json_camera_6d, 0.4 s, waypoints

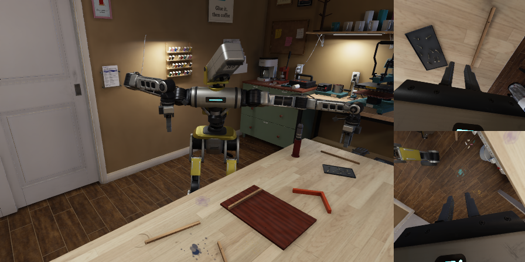R -138 -14 1208, 0 93 36, 17 36 -92, 27. L 840 75 1364, 0 93 36, 75 -23 62, 24. Base. Camera 679, 0 -93 -36
{"right": {"position": [-0.138, -0.014, 1.208], "rotation": [0.985, -0.060, 0.163, 0.174, 0.356, -0.918], "gripper": 0.027}, "left": {"position": [0.840, 0.075, 1.364], "rotation": [-0.662, -0.271, 0.699, 0.750, -0.234, 0.619], "gripper": 0.024}, "base": [0.000, 0.000, 0.000]}

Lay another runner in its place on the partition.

{"right": {"position": [-0.138, -0.014, 1.208], "rotation": [0.985, -0.060, 0.163, 0.174, 0.356, -0.918], "gripper": 0.027}, "left": {"position": [0.860, 0.128, 1.458], "rotation": [-0.662, -0.271, 0.699, 0.750, -0.234, 0.619], "gripper": 0.024}, "base": [0.000, 0.000, 0.000]}
